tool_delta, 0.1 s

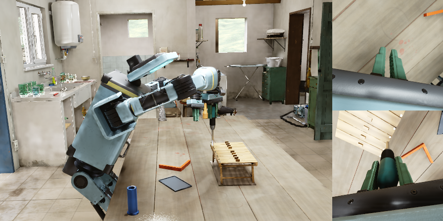R 235 370 1633, 0 100 -1, -76 -1 -65, 31. L 174 457 1933, 0 94 -34, -77 -22 -59, 10. Base. Camera 1416, -1 20 98, 100 3 0

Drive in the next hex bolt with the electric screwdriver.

R499499505501500500469 L500500500500500500500
